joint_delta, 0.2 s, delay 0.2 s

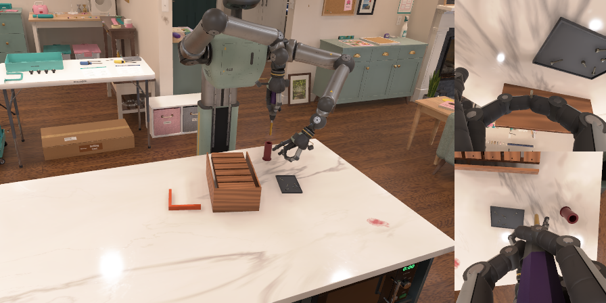R joints 124 5 -103 107 -70 27 20, 427 51 1096, 4 0 -100, -99 12 -4, 23, tips 0 -12 144, 23 -8 141, 0 30 146, -23 -8 141. L joints 86 51 -118 105 -31 15 -37, 470 117 849, -4 -62 -79, 100 -2 -3, 0, tips 0 8 128, 23 -81 144, 0 -6 130, -23 -82 143. Torso joints 762. Base. Camera 1864 -816 1729, -81 36 -46, 38 92 5

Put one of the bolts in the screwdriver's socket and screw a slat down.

R500502499499500501497486t500526485i500499500m500467487r500499499 L308600572479780739442500t500496497i500503501m500508495r500503502 B500500500
